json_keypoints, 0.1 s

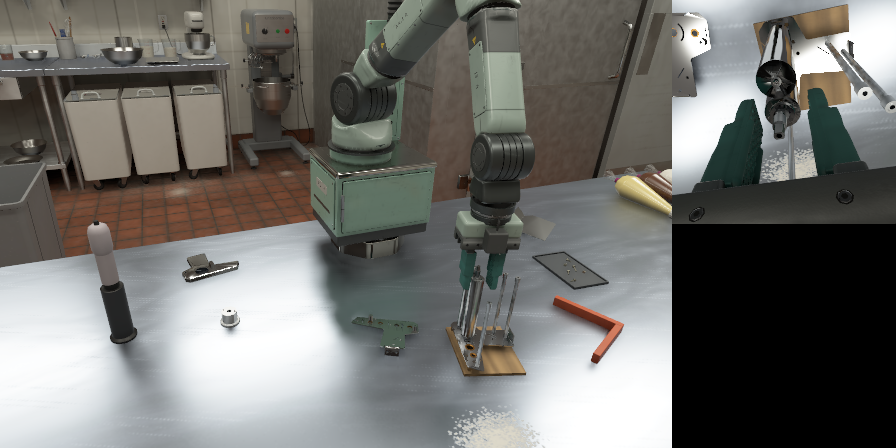R 443 6 147, 0 -1 -100, 32 95 -1, 36. Camera 975 -466 579, -84 32 -44, 35 94 1
{"arm": {"points": [443.0, 6.6, 266.6, 434.0, -20.6, 146.7, 451.9, 32.5, 146.4]}}

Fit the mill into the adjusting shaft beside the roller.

{"arm": {"points": [441.4, 7.6, 266.6, 432.4, -19.8, 146.7, 450.2, 33.4, 146.4]}}
